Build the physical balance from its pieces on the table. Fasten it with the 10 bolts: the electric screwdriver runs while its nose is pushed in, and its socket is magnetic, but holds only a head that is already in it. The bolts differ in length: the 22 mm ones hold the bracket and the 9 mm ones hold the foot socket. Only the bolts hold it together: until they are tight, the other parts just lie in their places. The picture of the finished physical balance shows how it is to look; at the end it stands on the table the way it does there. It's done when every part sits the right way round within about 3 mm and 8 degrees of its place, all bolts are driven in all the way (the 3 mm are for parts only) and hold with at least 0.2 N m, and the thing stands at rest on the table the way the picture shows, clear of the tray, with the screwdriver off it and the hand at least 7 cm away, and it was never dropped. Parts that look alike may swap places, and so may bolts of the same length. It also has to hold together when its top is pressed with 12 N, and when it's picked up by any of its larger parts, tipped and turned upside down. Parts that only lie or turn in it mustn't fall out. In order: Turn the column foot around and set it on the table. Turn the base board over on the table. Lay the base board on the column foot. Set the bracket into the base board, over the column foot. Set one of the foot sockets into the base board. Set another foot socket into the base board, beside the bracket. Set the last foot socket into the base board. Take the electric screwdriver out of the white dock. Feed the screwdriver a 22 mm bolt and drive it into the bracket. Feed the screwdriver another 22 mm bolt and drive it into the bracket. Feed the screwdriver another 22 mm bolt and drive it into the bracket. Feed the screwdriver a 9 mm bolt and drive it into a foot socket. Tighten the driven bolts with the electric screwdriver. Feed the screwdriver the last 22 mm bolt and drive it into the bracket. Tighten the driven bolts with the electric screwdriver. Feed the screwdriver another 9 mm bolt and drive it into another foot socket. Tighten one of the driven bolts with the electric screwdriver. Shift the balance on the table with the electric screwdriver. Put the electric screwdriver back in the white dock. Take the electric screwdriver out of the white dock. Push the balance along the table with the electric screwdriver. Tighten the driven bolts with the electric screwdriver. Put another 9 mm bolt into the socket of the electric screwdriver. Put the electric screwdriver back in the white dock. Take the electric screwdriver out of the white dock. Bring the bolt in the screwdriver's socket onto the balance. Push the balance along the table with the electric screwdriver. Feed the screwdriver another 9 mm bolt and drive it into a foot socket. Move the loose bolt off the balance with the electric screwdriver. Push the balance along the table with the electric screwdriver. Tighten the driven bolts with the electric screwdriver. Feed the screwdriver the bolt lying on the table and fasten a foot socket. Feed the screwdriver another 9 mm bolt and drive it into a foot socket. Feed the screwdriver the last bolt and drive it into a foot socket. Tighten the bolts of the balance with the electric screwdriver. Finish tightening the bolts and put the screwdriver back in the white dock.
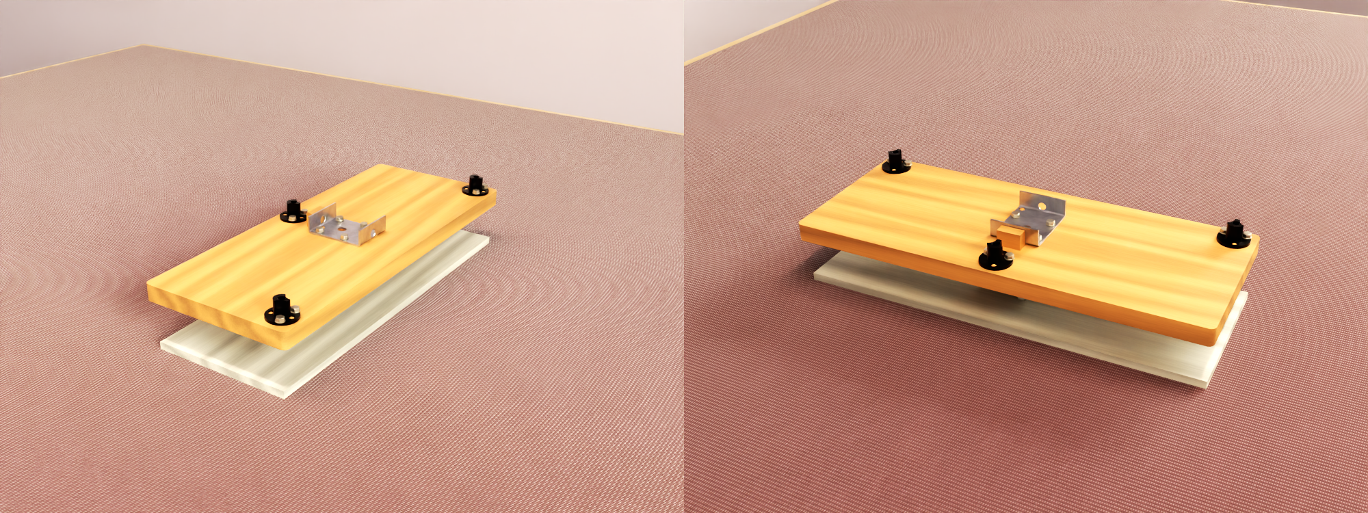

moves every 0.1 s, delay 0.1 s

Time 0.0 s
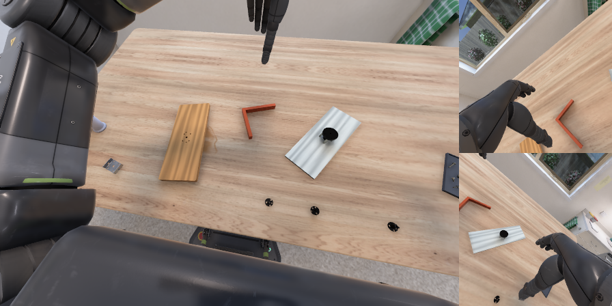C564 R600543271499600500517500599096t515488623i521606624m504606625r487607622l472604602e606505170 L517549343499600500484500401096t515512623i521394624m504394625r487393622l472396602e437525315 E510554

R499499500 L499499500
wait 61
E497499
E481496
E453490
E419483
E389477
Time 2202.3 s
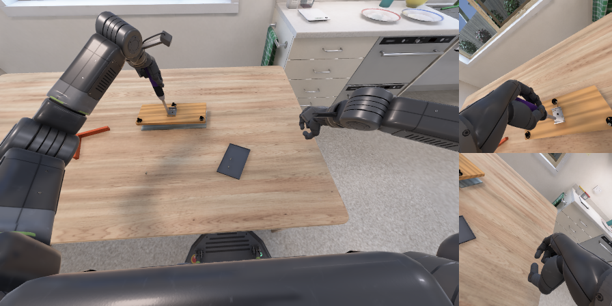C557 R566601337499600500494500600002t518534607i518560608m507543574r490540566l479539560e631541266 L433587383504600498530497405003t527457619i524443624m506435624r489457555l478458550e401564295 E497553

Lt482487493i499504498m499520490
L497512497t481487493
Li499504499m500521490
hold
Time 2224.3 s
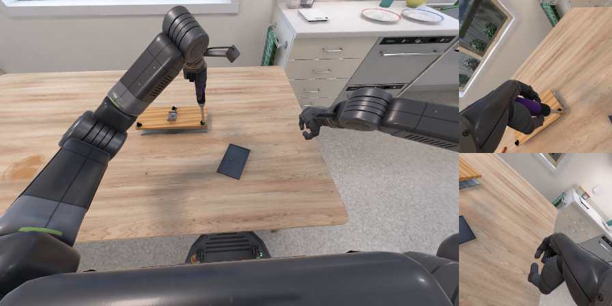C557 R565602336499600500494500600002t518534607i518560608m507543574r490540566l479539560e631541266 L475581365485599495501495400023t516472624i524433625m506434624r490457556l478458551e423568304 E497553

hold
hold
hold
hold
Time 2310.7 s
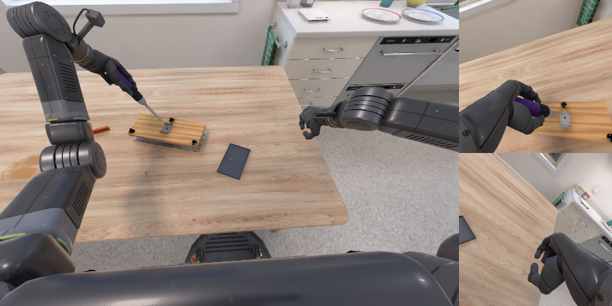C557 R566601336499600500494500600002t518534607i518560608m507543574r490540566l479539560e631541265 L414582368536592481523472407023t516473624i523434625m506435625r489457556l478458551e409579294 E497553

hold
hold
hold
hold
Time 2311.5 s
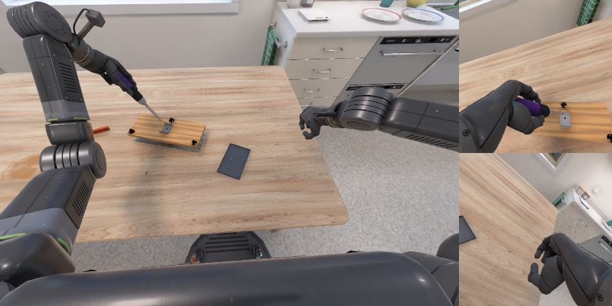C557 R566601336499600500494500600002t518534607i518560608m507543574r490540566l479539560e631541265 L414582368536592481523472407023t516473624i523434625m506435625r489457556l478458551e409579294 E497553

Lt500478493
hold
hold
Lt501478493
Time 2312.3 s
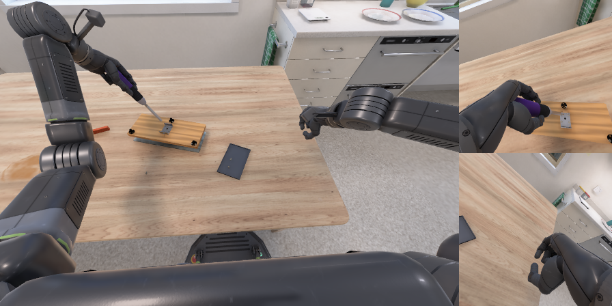C557 R566601336499600500494500600002t518534607i518560608m507543574r490540566l479539560e631541265 L414582368536592481523472407023t515473624i523434625m506435625r489456556l478458551e409579294 E497553

hold
hold
hold
hold
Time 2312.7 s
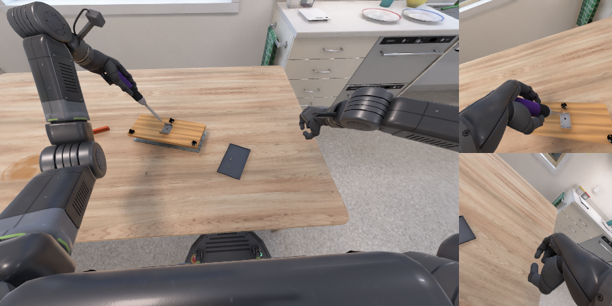C557 R566601336499600500494500600002t518534607i518560608m507543574r490540566l479539560e631541265 L414582368536592481523472407023t515473624i523434625m506435625r489456556l478458551e409579294 E497553

hold
hold
hold
hold
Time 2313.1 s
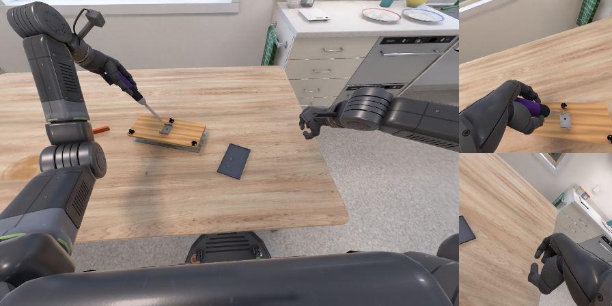C557 R566601336499600500494500600002t518534607i518560608m507543574r490540566l479539560e631541265 L414582368536592481523472407023t515473624i523434625m506435625r489456556l478458551e409579294 E497553

hold
hold
hold
hold
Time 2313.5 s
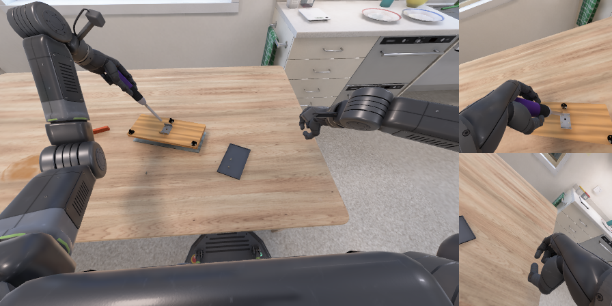C557 R566601336499600500494500600002t518534607i518560608m507543574r490540566l479539560e631541265 L414582368536592481523472407023t515473624i523434625m506435625r489456556l478458551e409579294 E497553

hold
hold
hold
hold
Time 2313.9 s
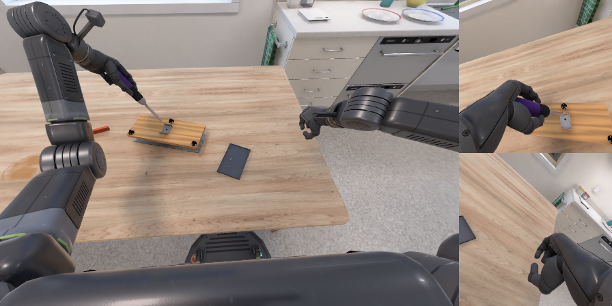C557 R566601336499600500494500600002t518534607i518560608m507543574r490540566l479539560e631541265 L414582368536592481523472407023t515473624i523434625m506435625r489456556l478458551e409579294 E497553

Li498513496
hold
L501498498
L505496496501500502500
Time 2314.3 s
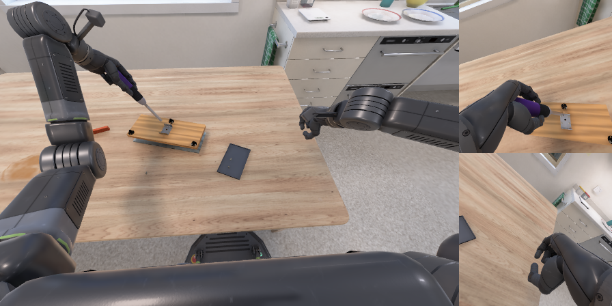C557 R566601336499600500494500600002t518534607i518560608m507543574r490540566l479539560e631541265 L414582368536592481523472407023t515473624i523434625m506435625r489456556l478458551e409579294 E497553

L511495492502500506500
L521493486503501511500
L530492481504501515500
L537493477504501519500e502509496
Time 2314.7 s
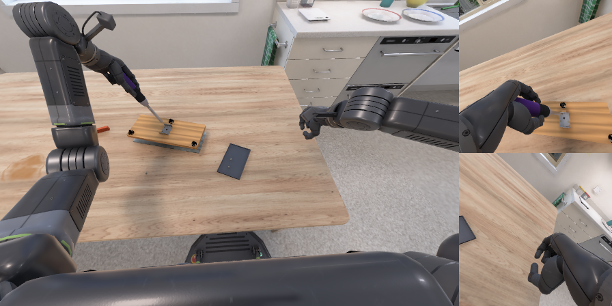C557 R566601336499600500494500600002t518534607i518560608m507543574r490540566l479539560e631541265 L420580364526595484525477406023t515473624i523434625m506435625r489456556l478458551e410582293 E497553

L539494476504501520500e490500494
L532498479503501516500e483493495
L523501485503501511500e484490496
L513504491501501506500e489492497
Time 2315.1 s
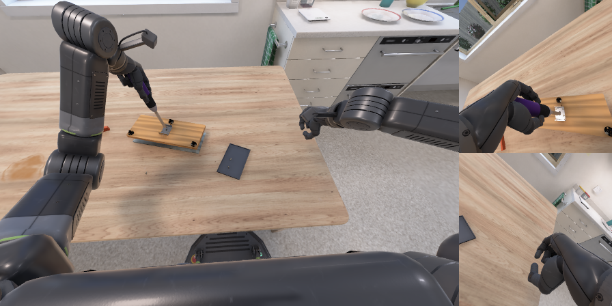C557 R566601336499600500494500600002t518534607i518560608m507543574r490540566l479539560e631541266 L434580356499600490528491404023t515473624i523434625m506435625r489456556l478458551e406582291 E497553

L506502496500500503500
hold
L500499499500500500500
L499498499
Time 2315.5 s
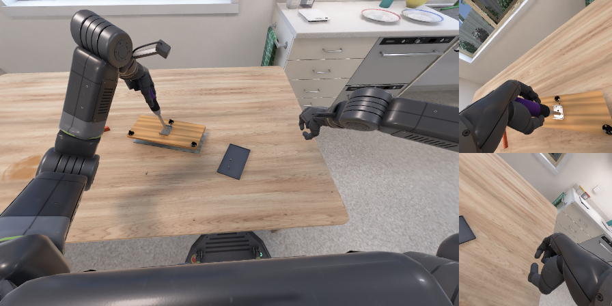C557 R566602337499600500494500600002t518534607i518560608m507543574r490540566l479539560e631541266 L436581355497599490528492404023t515473624i523434625m506435625r489456556l478458551e405581290 E497553

hold
hold
hold
hold
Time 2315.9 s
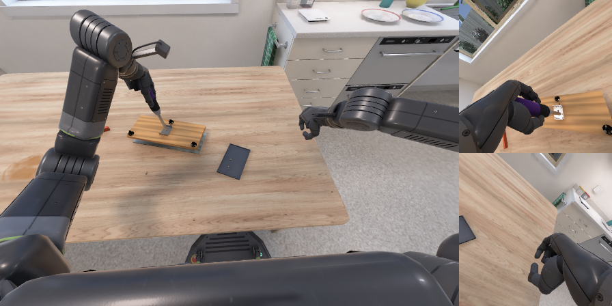C557 R566602336499600500494500600002t518534607i518560608m507543574r490540566l479539560e631541266 L435581355497599490528492404023t515473624i523434625m506435625r489456556l478458551e405582290 E497553

hold
hold
hold
hold
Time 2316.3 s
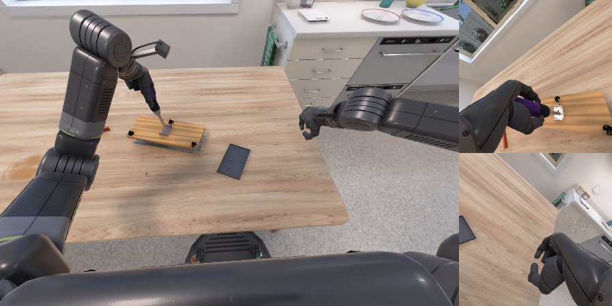C557 R566602336499600500494500600002t518534607i518560608m507543574r490540566l479539560e631541266 L435581355497599490528492404023t515473624i523434625m506435625r489456556l478458551e405581290 E497553

hold
hold
hold
hold
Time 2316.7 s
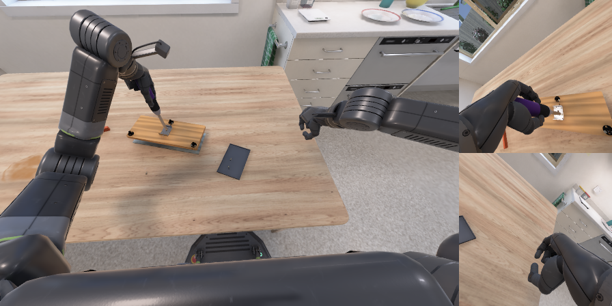C557 R566602336499600500494500600002t518534607i518560608m507543574r490540566l479539560e631541266 L435581355497599490528492404023t515473624i523434625m506435625r489456556l478458551e405582290 E497553

hold
Lt502478493
hold
hold
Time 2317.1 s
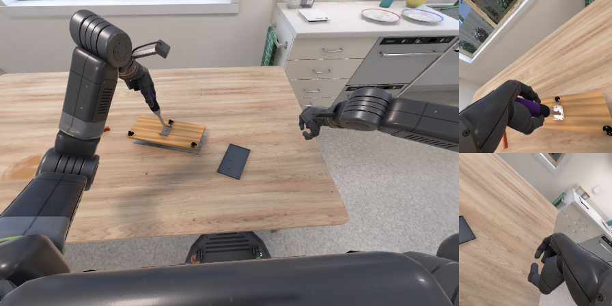C557 R566602336499600500494500600002t518534607i518560608m507543574r490540566l479539560e631541266 L435581355497599490528492404023t516473624i523434625m506435625r489457556l478458551e405582290 E497553

Lt501478493
hold
hold
hold
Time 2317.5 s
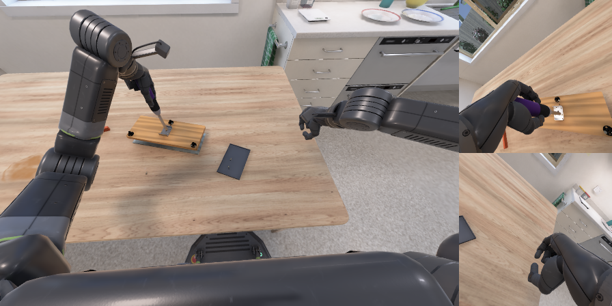C557 R566602336499600500494500600002t518534607i518560608m507543574r490540566l479539560e631541266 L435581355497599490528492404023t516473624i523434625m506435625r489457556l478458551e405582290 E497553

hold
hold
hold
hold
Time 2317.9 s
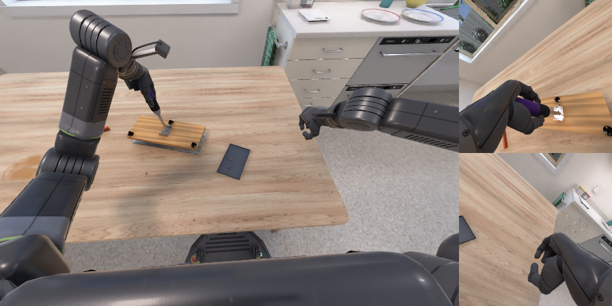C557 R566602336499600500494500600002t518534607i518560608m507543574r490540566l479539560e631541266 L435581355497599490528492404023t516473624i523434625m506435625r489457556l478458551e405582290 E497553

hold
hold
hold
hold
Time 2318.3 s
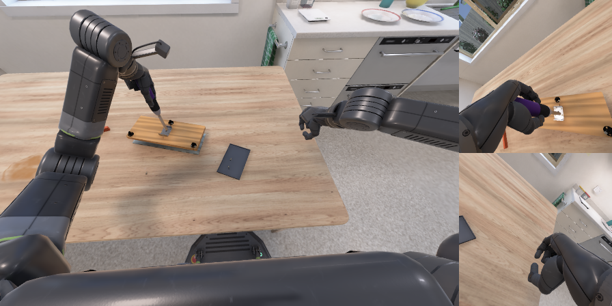C557 R566602336499600500494500600002t518534607i518560608m507543574r490540566l479539560e631541266 L435581355497599490528492404023t516473624i523434625m506435625r489457556l478458551e405581290 E497553

hold
hold
hold
hold
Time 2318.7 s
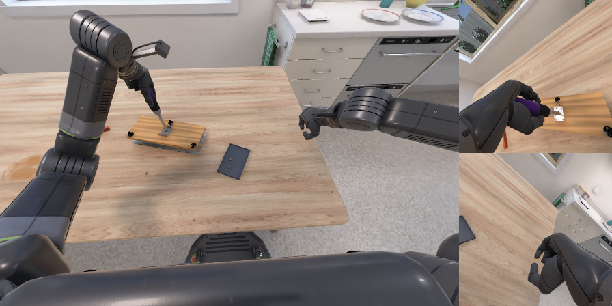C557 R566602336499600500494500600002t518534607i518560608m507543574r490540566l479539560e631541266 L435581355497599490528492404023t516473624i523434625m506435625r489457556l478458551e405582290 E497553

L500499497e495497499
L500500496
L500503495e491498496
L501505495
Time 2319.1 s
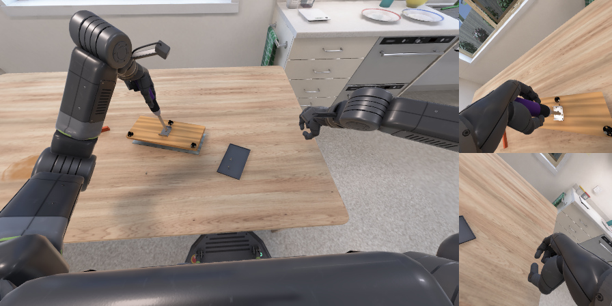C557 R566601336499600500494500600002t518534607i518560608m507543574r490540566l479539560e631541266 L435581354497599491528492404023t516473624i523434625m506435625r489457556l478458551e403581290 E497553

L500506496e491498495
L500505498
L500503499e492496497
L500503499
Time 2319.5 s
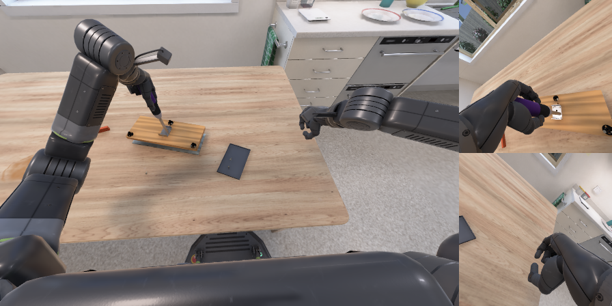C557 R566601336499600500494500600002t518534607i518560608m507543574r490540566l479539560e631541266 L436584353497599491528492404023t516473624i523434625m506435625r489457556l478458551e400580288 E497553

L500501499e493494497
L500501499
Le494495498
hold
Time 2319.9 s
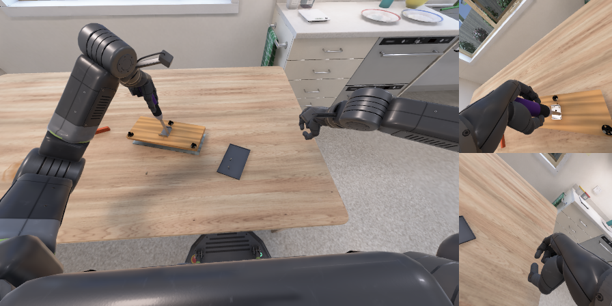C557 R566602337499600500494500600002t518534607i518560608m507543574r490540566l479539560e631541266 L436586354497600491528492404023t515473624i523434625m506435625r489457556l478458551e398579287 E497553

hold
hold
hold
L499501499t501474491i498514495m500511496
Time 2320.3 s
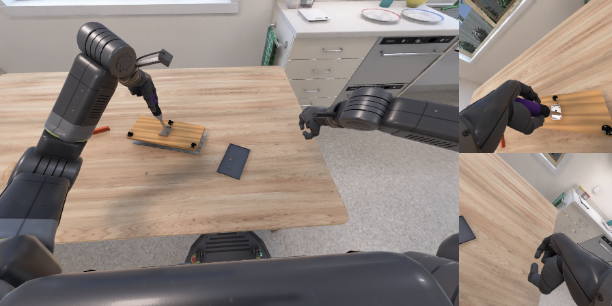C557 R566601337499600500494500600002t518534607i518560608m507543574r490540566l479539560e631541266 L436585354497600491528492404023t516473624i523435625m506435625r489457556l478458551e397577287 E497553

L499505499t502471489i498516494m500512495
L499509498t502470488e494501495
L500510498m500512495
L500508498e493498496
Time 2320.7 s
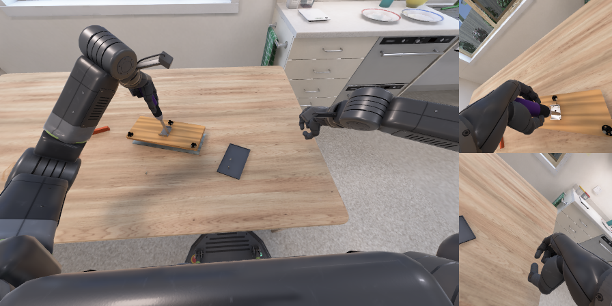C557 R566601337499600500494500600002t518534607i518560608m507543574r490540566l479539560e631541266 L436586354497600491528492404022t516473624i523435625m506435624r489457556l478458551e397578287 E497553

L500507499
Lt493472489
L499506498t487476491i499515495m500513495
Lt482483493i499515495m500513494
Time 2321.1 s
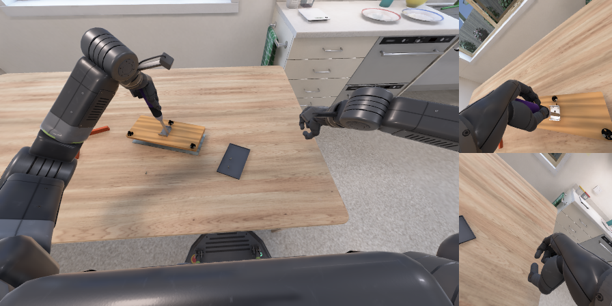C557 R566601337499600500494500600002t518534607i518560608m507543574r490540566l479539560e631541266 L436587354497600492529493405011t530463621i523438624m505436624r489458556l478458551e395576286 E497553

Lt480484493m501514494
L498506497t479488494i498512495
L497508497t478486493i498511496
L497509496i498510496
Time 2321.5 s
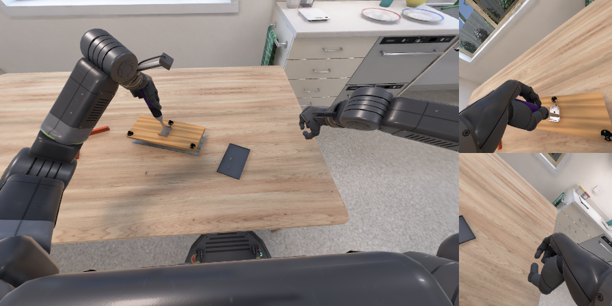C557 R566601336499600500494500600002t518534607i518560608m507543574r490540566l479539560e631541266 L436587354498600493528494404008t529462621i523440623m507437624r489457556l478458551e395577286 E497553

L497509496t478484493
L497510496m499513494
hold
hold
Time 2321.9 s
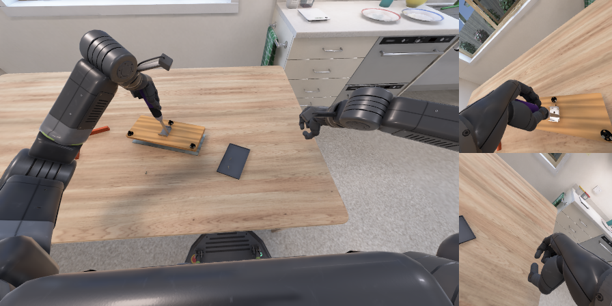C558 R563606335499600500493500600002t518534607i518560608m507543574r490540566l479539560e629546265 L434592352499600494528494404008t529462621i523441623m506437624r489457556l478458551e393582283 E497553

L496511497t491482492i498508497m500512495
hold
hold
Li499509497
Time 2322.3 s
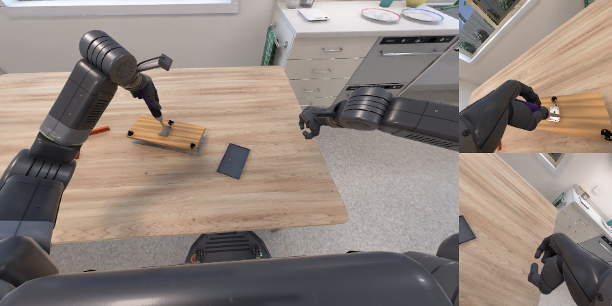C558 R563606335499600500493500600002t518534607i518560608m507543574r490540566l479539560e629546265 L434592352498600494528494404007t530461620i523440623m506437624r489457556l478458551e393582283 E497553

L498511497m499512495
hold
Lt489485494i498508497m500511495e507512499
L497508497t489487495m500510496
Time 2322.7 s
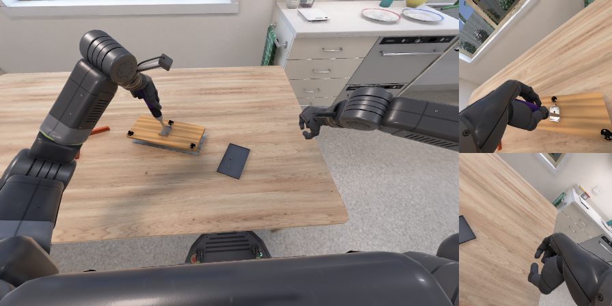C558 R563606335499600500493500600002t518534607i518560608m507543574r490540566l479539560e629545265 L434592352498600493529494404007t530461620i524440623m505437624r489457556l478458551e393582283 E497553

L498505497t489488496i498507498
L497502498t489489496i499507498m500510496
L497500497i499507498m500509496e497494501
L497500497t488490496
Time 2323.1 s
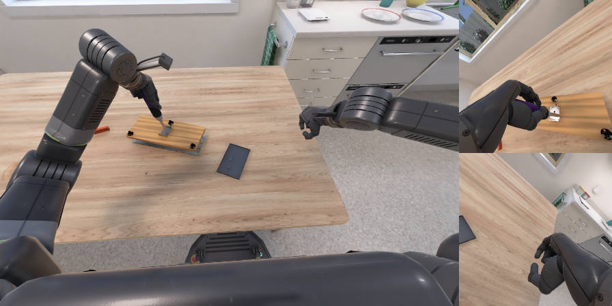C557 R565601336499600500494500600002t518534607i518560608m507543574r490540566l479539560e631541266 L436587354498600493528494404007t530461620i523440624m506436624r489457556l478458551e396579286 E497553

Li498506498
Lt488491497
hold
hold
